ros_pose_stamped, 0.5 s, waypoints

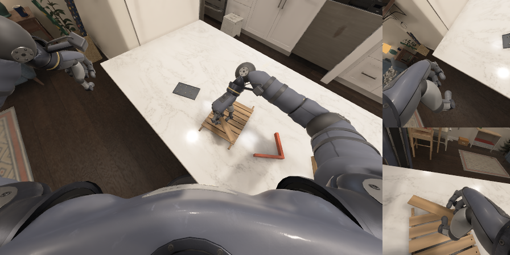R 405 -154 84, -34 -16 -93, -34 94 -4, 12, tips 18 28 106, 18 65 108, 6 45 63, -10 43 56, -22 42 51. L 470 331 273, 0 0 -100, -98 -21 0, 18, tips 17 -24 106, 17 -70 108, 6 -44 74, -10 -40 66, -22 -39 59. Base. Camera 114 -1 596, 46 -1 -89, -2 -100 0
right_pose: {position: {x: 0.4047, y: -0.1541, z: 0.0838}, orientation: {x: 0.164, y: -0.968, z: 0.053, w: 0.182}}
right_gripper: {position: 0.0115}
right_thumb: {thumb_x: 0.0181, thumb_y: 0.0285, thumb_z: 0.1063}
right_index: {index_x: 0.0178, index_y: 0.0653, index_z: 0.1077}
right_middle: {middle_x: 0.0061, middle_y: 0.0448, middle_z: 0.0626}
right_ring: {ring_x: -0.0104, ring_y: 0.0426, ring_z: 0.0561}
right_little: {little_x: -0.0216, little_y: 0.0415, little_z: 0.0511}
left_pose: {position: {x: 0.4696, y: 0.3308, z: 0.2735}, orientation: {x: -0.777, y: 0.629, z: 0.001, w: 0.001}}
left_gripper: {position: 0.0177}
left_thumb: {thumb_x: 0.0170, thumb_y: -0.0239, thumb_z: 0.1062}
left_index: {index_x: 0.0170, index_y: -0.0695, index_z: 0.1076}
left_middle: {middle_x: 0.0063, middle_y: -0.0438, middle_z: 0.0739}
left_ring: {ring_x: -0.0101, ring_y: -0.0404, ring_z: 0.0661}
left_little: {little_x: -0.0215, little_y: -0.0392, little_z: 0.0593}
base: {forward: 0.0000, left: 0.0000, turn_left: 0.000}

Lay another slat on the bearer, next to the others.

right_pose: {position: {x: 0.3669, y: -0.1249, z: 0.0703}, orientation: {x: 0.408, y: -0.892, z: 0.113, w: 0.156}}
right_gripper: {position: 0.0000}
right_thumb: {thumb_x: 0.0178, thumb_y: 0.0336, thumb_z: 0.1042}
right_index: {index_x: 0.0185, index_y: 0.0601, index_z: 0.1055}
right_middle: {middle_x: 0.0061, middle_y: 0.0448, middle_z: 0.0630}
right_ring: {ring_x: -0.0106, ring_y: 0.0426, ring_z: 0.0559}
right_little: {little_x: -0.0212, little_y: 0.0415, little_z: 0.0511}
left_pose: {position: {x: 0.4695, y: 0.3307, z: 0.2737}, orientation: {x: -0.777, y: 0.629, z: 0.001, w: 0.001}}
left_thumb: {thumb_x: 0.0170, thumb_y: -0.0240, thumb_z: 0.1061}
left_index: {index_x: 0.0174, index_y: -0.0692, index_z: 0.1076}
left_middle: {middle_x: 0.0063, middle_y: -0.0439, middle_z: 0.0737}
left_ring: {ring_x: -0.0102, ring_y: -0.0402, ring_z: 0.0653}
base: {forward: -0.0003, left: 0.0000, turn_left: 0.000}
